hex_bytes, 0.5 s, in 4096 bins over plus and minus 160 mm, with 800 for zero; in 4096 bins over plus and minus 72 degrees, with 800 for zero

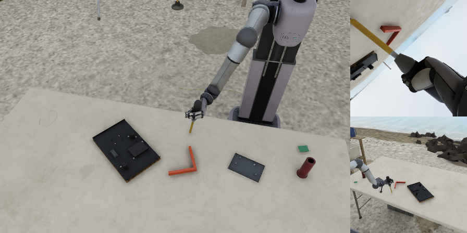R 45 967 840, -95 10 -29, 30 3 -95, 0, tips 13 34 100, 17 38 104, 5 38 101, -11 39 102. Base. Camera 1125, -1 76 65, 100 1 0

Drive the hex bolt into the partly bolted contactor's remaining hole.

5F87DB7C5800800800FFF8008008007FF7E17E4800800800800800800800800800
